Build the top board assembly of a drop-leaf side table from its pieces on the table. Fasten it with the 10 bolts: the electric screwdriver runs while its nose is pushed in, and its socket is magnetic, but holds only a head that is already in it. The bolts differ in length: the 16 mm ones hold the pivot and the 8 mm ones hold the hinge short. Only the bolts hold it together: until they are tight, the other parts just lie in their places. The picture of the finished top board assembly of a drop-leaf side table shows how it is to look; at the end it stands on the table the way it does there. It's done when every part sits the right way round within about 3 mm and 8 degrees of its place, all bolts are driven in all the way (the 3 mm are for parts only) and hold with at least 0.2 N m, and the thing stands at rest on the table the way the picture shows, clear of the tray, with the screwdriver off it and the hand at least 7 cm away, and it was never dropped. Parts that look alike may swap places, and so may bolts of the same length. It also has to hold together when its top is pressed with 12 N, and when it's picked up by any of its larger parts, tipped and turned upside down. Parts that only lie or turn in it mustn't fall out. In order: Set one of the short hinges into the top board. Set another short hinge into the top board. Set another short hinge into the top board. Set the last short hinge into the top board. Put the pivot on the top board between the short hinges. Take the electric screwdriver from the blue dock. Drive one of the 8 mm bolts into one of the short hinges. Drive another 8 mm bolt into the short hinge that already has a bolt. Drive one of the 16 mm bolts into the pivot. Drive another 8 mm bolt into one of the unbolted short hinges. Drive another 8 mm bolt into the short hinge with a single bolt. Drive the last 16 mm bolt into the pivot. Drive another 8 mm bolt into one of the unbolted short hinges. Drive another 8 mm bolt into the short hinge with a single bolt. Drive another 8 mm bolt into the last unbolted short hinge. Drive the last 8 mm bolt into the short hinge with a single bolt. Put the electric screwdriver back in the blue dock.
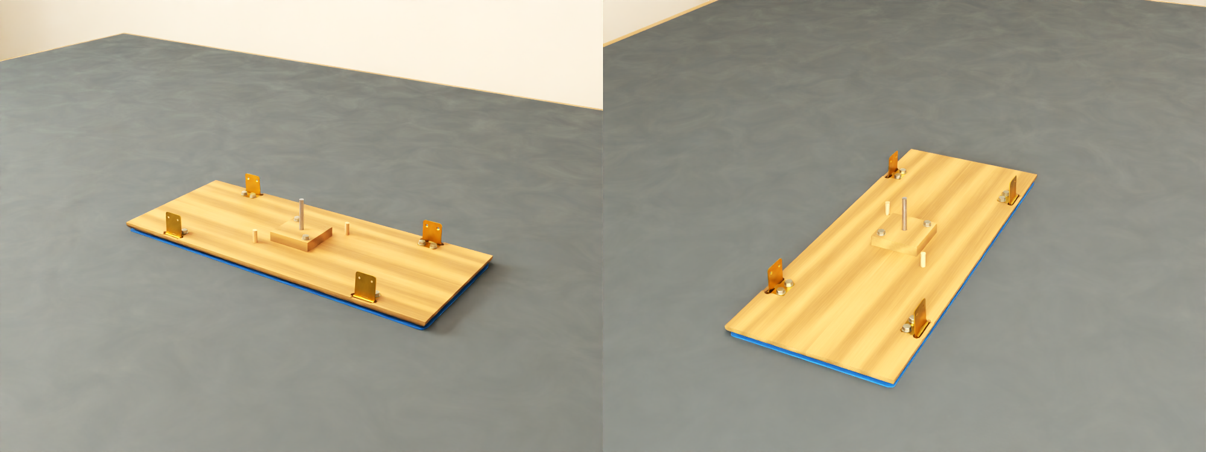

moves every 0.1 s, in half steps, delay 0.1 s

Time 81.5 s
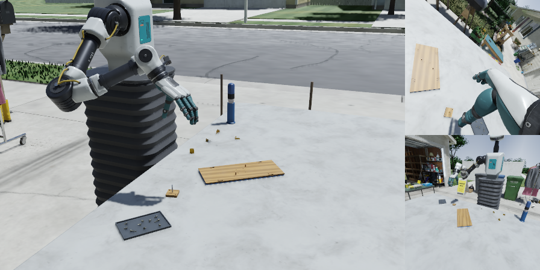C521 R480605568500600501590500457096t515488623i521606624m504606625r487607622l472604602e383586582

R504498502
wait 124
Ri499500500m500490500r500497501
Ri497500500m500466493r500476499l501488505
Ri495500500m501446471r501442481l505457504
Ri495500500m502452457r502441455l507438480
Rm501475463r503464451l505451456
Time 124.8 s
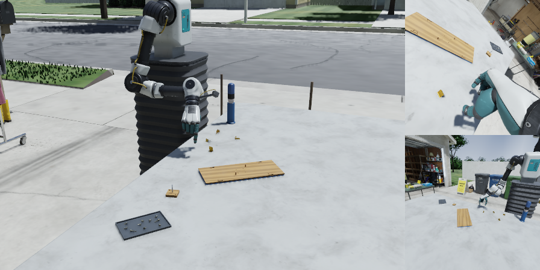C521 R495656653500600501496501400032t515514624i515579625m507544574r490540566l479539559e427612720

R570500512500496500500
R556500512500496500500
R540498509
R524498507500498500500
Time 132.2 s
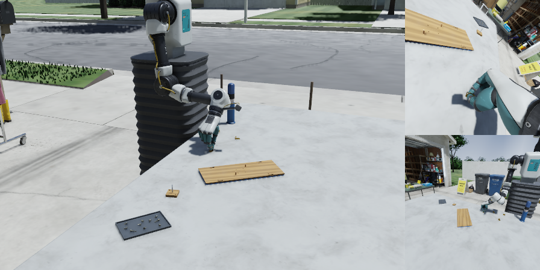C521 R508669656501600501447501416000t516542622i517554623m507545563r490543556l478542551e456615725

R500488502
R500476502
R500462502
R498454502
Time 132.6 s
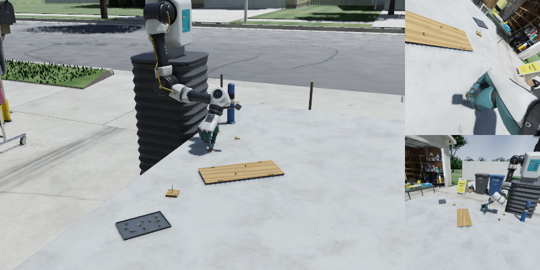C521 R508666656501600501447501416000t516542622i517554623m507545563r490543556l478542551e456615725

R500458502t501505499
R500470502
R502482502
hold
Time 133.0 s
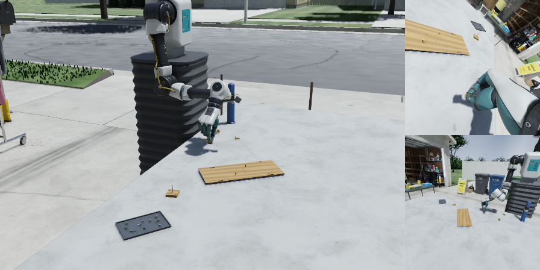C521 R508659656501600501447501415000t516542623i517554623m507545563r490543556l478542551e455615725

Ri501494498
R500498502
hold
Rt501505498
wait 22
R500496500
R500496488498494500500
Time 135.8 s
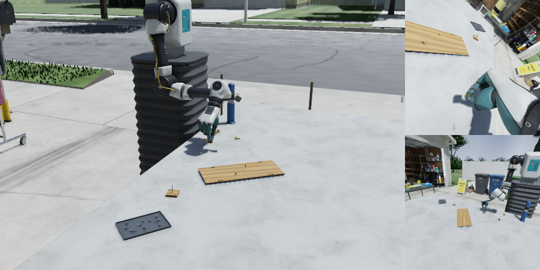C521 R508659656501600501447501415000t516543622i517554623m507545563r490543556l478542551e455615725

R501498472498488500500
R500498454496480502500
R500496438494474502500
R501496430494468500500
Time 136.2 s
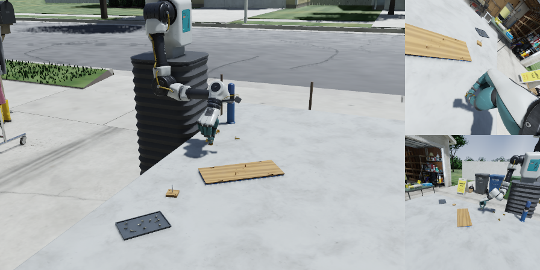C521 R508659647500600498458498409000t516543622i517554623m507545563r490543556l478542551e453614718

R501498428492466500500
R501498426492466502500
R501496426492466502500
R499494424492464500500
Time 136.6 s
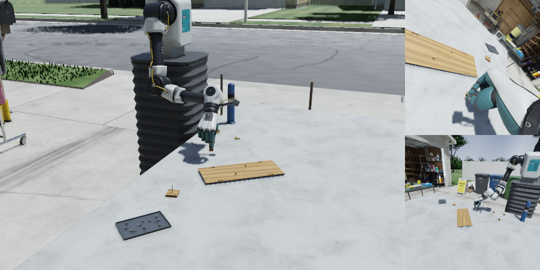C521 R508659630500600494482494402000t516543622i517554623m507545563r490543556l478542551e448611708

R499496426492464500500
R499498430492466500500t501506498
R500498434494468500500i501494499
R500508448494476500500
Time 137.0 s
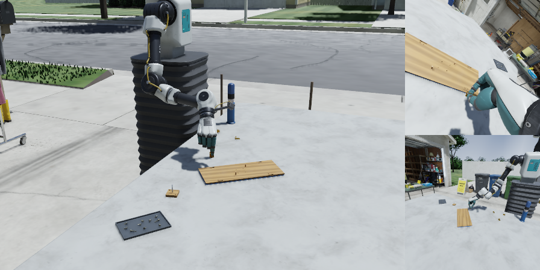C521 R508659615502599489507489401000t516543622i517554624m507545563r490543556l478542551e444607698

R499518464496484500500i501494498
R499526484498492500500t501507498i501493498
R500526498498496500500
R502516504
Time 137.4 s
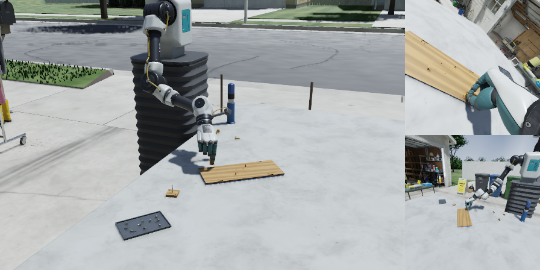C521 R508664610503599488515488402000t516543623i517554625m507545563r490543556l478542551e445606697

Rt501508497i501492497
R500496502
hold
hold
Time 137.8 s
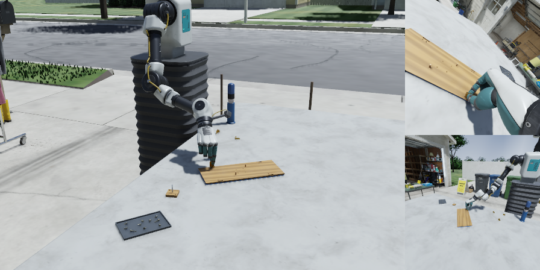C521 R508665610503599487515487402000t516543623i516554625m507545563r490543556l478542551e446606697

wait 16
R500498502498500500500
R500500504494496500500
R500502504494492498500
R500502504496494498500
R500500502
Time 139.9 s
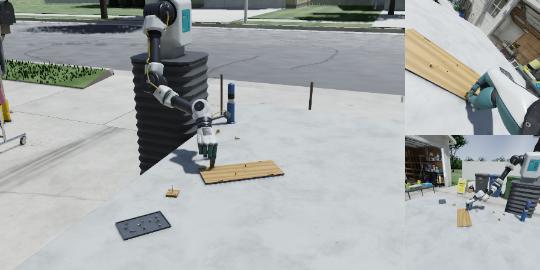C521 R508666610504599485518484403000t516543623i516554625m507545563r490543556l478542551e444606698

hold
R502500502
hold
hold
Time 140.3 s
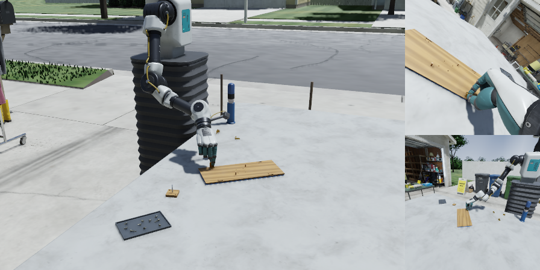C521 R508667610504599484518484403000t516543623i516554625m507545563r490543556l478542551e445607698

R500496502
hold
R502498502
hold
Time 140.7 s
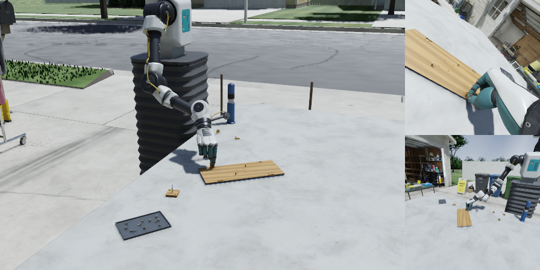C521 R508667610504599484518484403000t516543623i516554625m507545563r490543556l478542551e445607698

R504498502
R504500502
R506498502
R504498504
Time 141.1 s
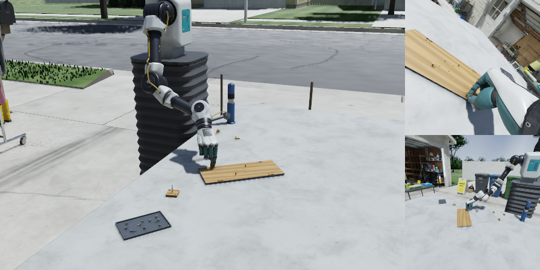C521 R508667610504599484518483403000t515543623i516554624m507545563r490543556l478542551e446607698

hold
R502500502
hold
hold
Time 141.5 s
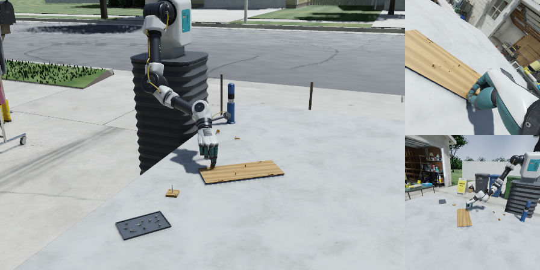C521 R509667610504599484518483403000t515543623i516554625m507545563r490543556l478542551e446607698

hold
hold
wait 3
Rt501504499i501496499
Rt500499500i500499500
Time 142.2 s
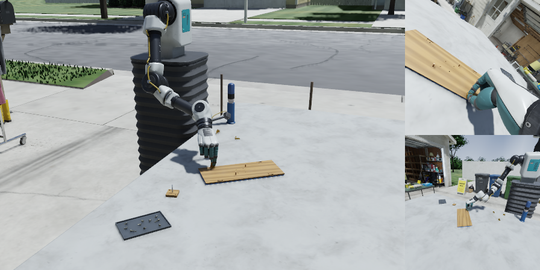C521 R509667610504599484518483403000t515543623i516554625m507545563r490543556l478542551e446607698

Rt500498500i500502500
Rt500496500i499504500
hold
Rt500496500m500500501r500500501l500500501
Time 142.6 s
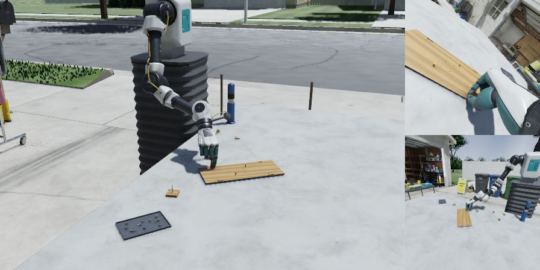C521 R509667610504599484518484403000t515540623i516557625m507545563r490543556l478542551e446607698

Rt500496501i500502500m500499505r500500503l501498503
Rt500495501i500502500m500499504r500499503l501497504
Ri499502500m499499507r500498507l500499503
Rt500497501m499500504l500499502
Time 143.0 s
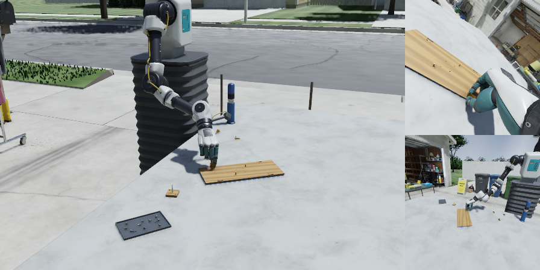C521 R509667610504599484518484403002t515535624i516560625m507544567r490542559l479539554e446607698

Ri500501500m500501504r500500504l500500502
Rm500500502r500500502
Rm500500502r500500502l500500502
Rm500500502
Rm500500502l500500502
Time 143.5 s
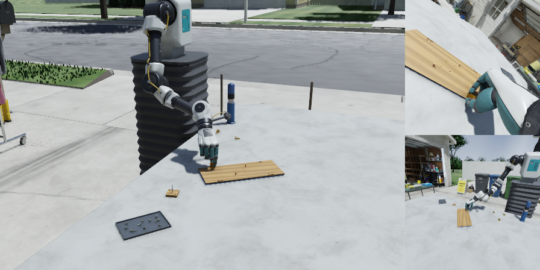C521 R509667610504599484518484403005t515532625i516561625m506544573r490541566l478539558e446607698

R500490502m500500502
R500478502l500500502
R498464502t500489500i499511500
R494454502
R492450500
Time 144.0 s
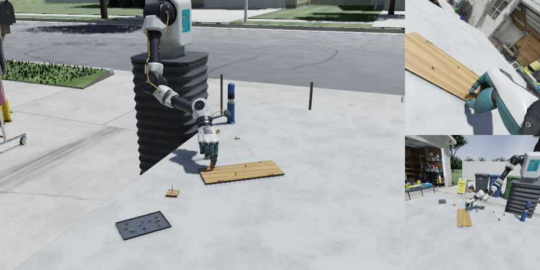C521 R509662610504599484518483403013t515527625i515567625m506544574r490541566l478539560e443606697

R494456500t500494499i500505500
R496468500t500497500
hold
R500494502
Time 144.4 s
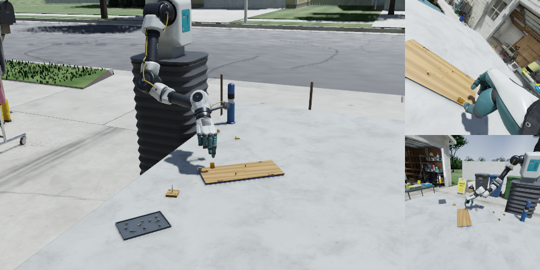C521 R507655610505599484518483403024t514520624i515574625m506544574r490541566l478539560e439605695

hold
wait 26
R500498502t501503500i500497500
R500506498506500502500t501506499m500500499l501500499
R500516496512500504500t501510498i501493499m500500497r500500497l501500497
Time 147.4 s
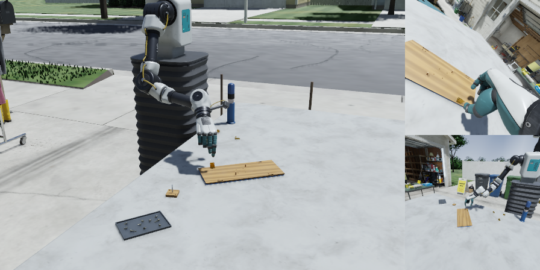C521 R507656610504599486518485403021t515522624i515572625m506544574r490541566l478539560e440605695

R504524496518500505500t501512498i501490498m500500497
R504528498520500505500t500506499i500494499m500500497r500500497l501500497
R504530498518500505500t500506499i500494499m500500497r500500497l501500498
R502530502510500502500t500502500i500498500m500500497r500500497l500500498
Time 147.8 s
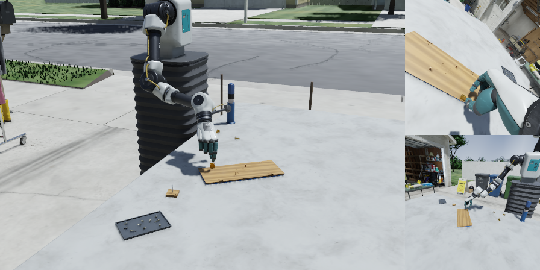C521 R508662609500600499519499402007t516532623i516564624m507544570r490540562l479539556e446603692

R502528504504500500500t500505499i500496499m500500497r500500497l500500498
R500524506t500505499i500495499m500500497r500500497l500500498
R500512504t500505499m500500497l500501498
Rt500504500i500496500m500500497r500501498l500501498
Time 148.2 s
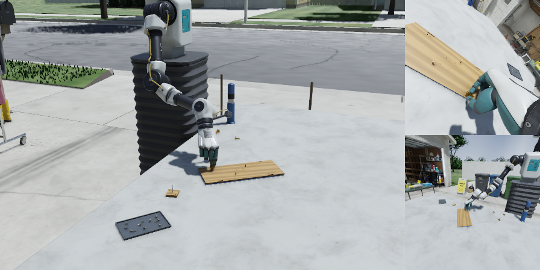C521 R508668610500600501519501402000t516538622i516558623m507544566r490540559l479540553e449604693

Rt500503500m500501497r500501498l500501498
Rt500499501i500500501
Rt500503500i500497500m500501499r499501499l500501499
Rt500504499i501496499
